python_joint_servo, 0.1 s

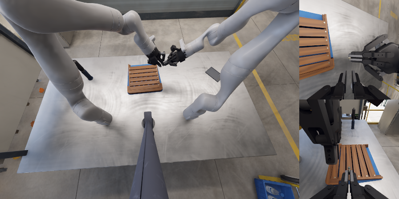R joints -18 24 -10 121 -55 60 138, 402 -157 218, 0 76 -64, 100 0 0, 2. L joints 41 20 0 102 -37 42 -16, 367 -107 252, -1 -53 -85, 0 -85 53, 12. Camera -104 -3 800, 36 -2 -93, -6 -100 0
right.servo_j([-0.318, 0.411, -0.174, 2.116, -0.953, 1.051, 2.406])
right.gripper.move(0.002)
left.servo_j([0.724, 0.353, 0.003, 1.780, -0.651, 0.727, -0.287])
left.gripper.move(0.012)

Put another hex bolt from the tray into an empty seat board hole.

right.gripper.move(0.001)
left.servo_j([0.718, 0.363, 0.004, 1.768, -0.652, 0.731, -0.281])
